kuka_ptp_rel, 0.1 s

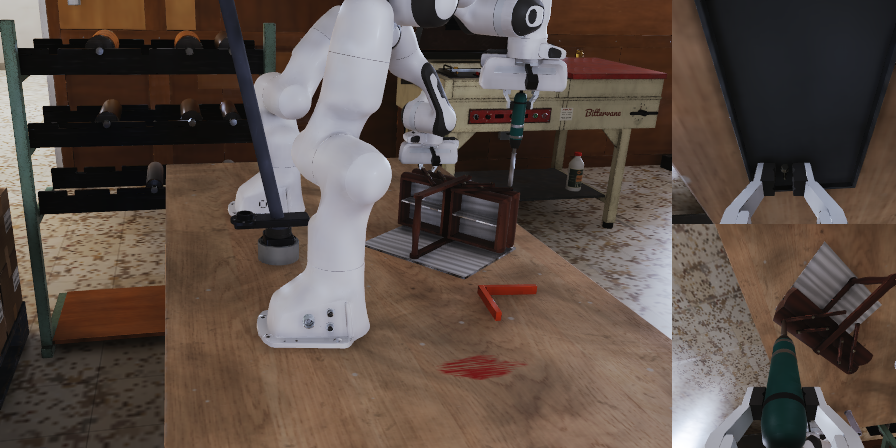R joints 16 10 18 99 -3 71 -41, 577 -35 378, 0 0 -100, -97 26 0, 30. L joints -11 42 -15 109 20 31 46, 609 634 15, -1 -1 -100, -100 8 1, 14. Camera -231 -1581 674, 22 91 -34, 98 -22 3

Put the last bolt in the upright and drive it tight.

R: GRIP(0.3)
L: GRIP(0.0)
